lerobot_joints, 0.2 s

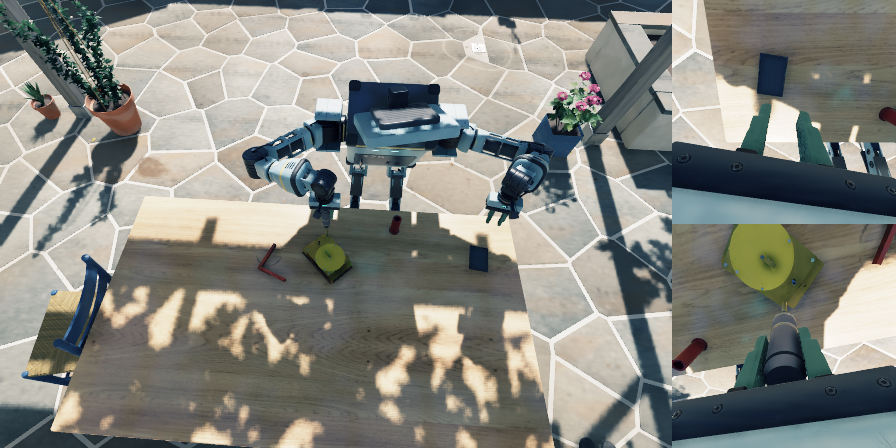R joints 126 52 -76 118 -77 105 -112, 436 -233 1010, -1 0 -100, 0 -100 0, 34. L joints 121 74 -65 115 96 -107 -152, 441 395 1039, 15 0 -99, -23 -97 -3, 30. Torso joints 370. Base. Camera 1157 -151 2187, -50 -3 -86, -6 100 0
{"right_j1.pos": 126.2, "right_j2.pos": 51.8, "right_j3.pos": -76.4, "right_j4.pos": 117.6, "right_j5.pos": -77.3, "right_j6.pos": 104.9, "right_j7.pos": -111.9, "right_grip.pos": 31, "left_j1.pos": 121.4, "left_j2.pos": 74.1, "left_j3.pos": -65.2, "left_j4.pos": 114.7, "left_j5.pos": 96.2, "left_j6.pos": -107.5, "left_j7.pos": -151.8, "left_grip.pos": 27, "t1.pos": 370.0, "forward.pos": 0.0, "left.pos": 0.0, "turn_left.pos": 0.0}

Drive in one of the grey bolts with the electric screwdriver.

{"right_j1.pos": 125.9, "right_j2.pos": 52.2, "right_j3.pos": -76.2, "right_j4.pos": 117.5, "right_j5.pos": -77.1, "right_j6.pos": 104.4, "right_j7.pos": -112.2, "right_grip.pos": 22, "left_j1.pos": 121.4, "left_j2.pos": 74.1, "left_j3.pos": -65.2, "left_j4.pos": 114.7, "left_j5.pos": 96.2, "left_j6.pos": -107.5, "left_j7.pos": -151.8, "left_grip.pos": 27, "t1.pos": 369.9, "forward.pos": 0.1, "left.pos": -0.2, "turn_left.pos": 0.0}
